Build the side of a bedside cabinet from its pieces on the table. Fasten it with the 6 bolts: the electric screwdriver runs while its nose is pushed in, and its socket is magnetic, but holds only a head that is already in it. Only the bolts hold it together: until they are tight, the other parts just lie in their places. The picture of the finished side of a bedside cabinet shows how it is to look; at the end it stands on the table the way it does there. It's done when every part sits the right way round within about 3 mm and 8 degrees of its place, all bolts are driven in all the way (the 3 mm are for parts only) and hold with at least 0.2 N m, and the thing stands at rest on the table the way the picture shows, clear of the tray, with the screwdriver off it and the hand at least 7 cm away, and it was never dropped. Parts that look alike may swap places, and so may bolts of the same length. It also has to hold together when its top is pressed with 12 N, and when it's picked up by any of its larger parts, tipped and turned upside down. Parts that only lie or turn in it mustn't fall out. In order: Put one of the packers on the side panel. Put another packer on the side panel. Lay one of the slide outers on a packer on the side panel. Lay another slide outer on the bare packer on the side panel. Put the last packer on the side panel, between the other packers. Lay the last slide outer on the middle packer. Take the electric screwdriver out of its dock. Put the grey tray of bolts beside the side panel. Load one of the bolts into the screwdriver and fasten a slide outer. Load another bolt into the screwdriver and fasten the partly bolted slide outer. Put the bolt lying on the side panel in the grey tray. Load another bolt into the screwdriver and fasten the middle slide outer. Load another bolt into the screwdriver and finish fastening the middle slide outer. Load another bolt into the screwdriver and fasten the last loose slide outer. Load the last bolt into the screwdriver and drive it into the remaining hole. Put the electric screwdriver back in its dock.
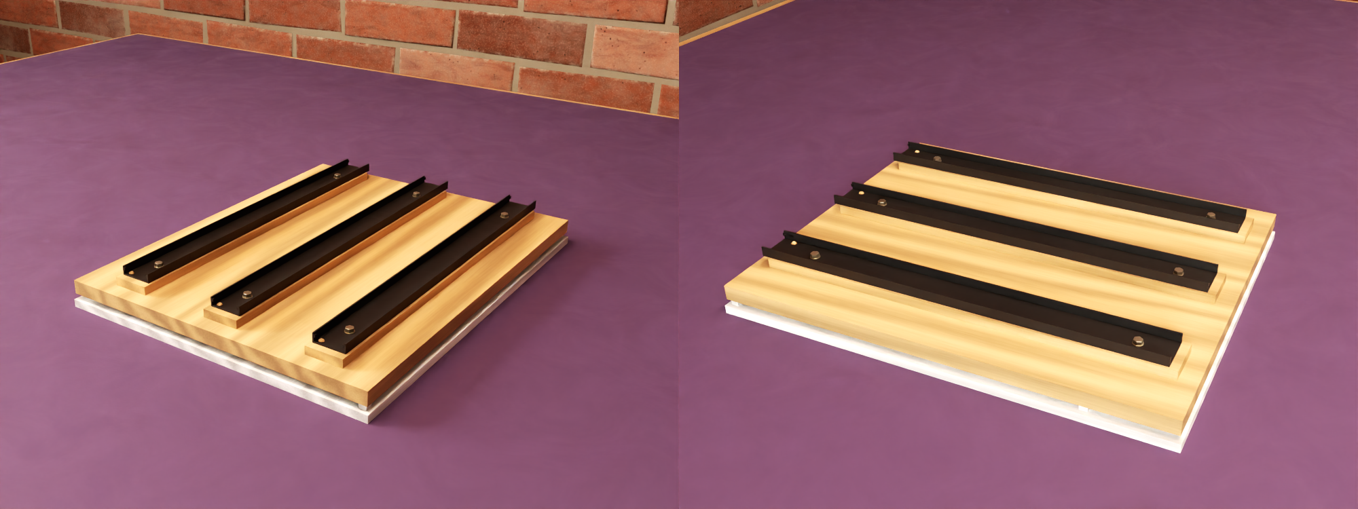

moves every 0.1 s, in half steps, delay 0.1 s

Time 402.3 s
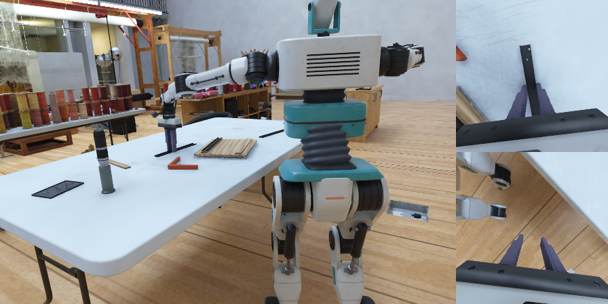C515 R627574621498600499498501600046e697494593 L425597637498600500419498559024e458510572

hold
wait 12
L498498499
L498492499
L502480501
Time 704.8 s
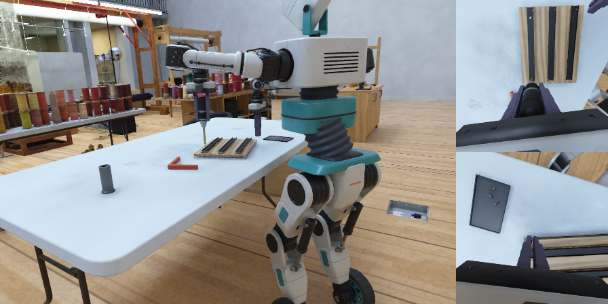C515 R538586656501600500453501412006e613514656 L469554608500600501599500487037e458484535

R527502528500532500500
R527502528500534500500
R527502528500534500500
R527502528500534500500
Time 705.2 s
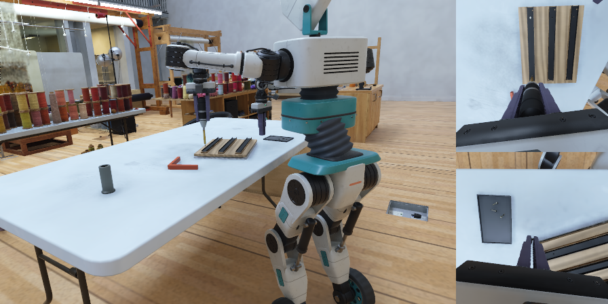C515 R544586662501600500432501427006e619515658 L469554608500600501599500487037e458484535

R527502528500534500500
R526502530500534500500
R528502531500534500500
R529502529500534500500
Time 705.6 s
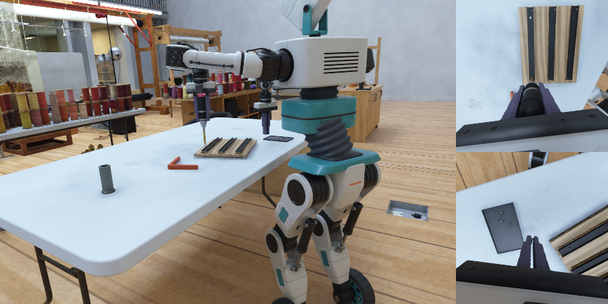C515 R551587669501600500413501450006e626515660 L469554608500600501599500487037e458484535

R529502529501534498500
R527502528501532498500
R527502528500532500500
R527504528500532500500
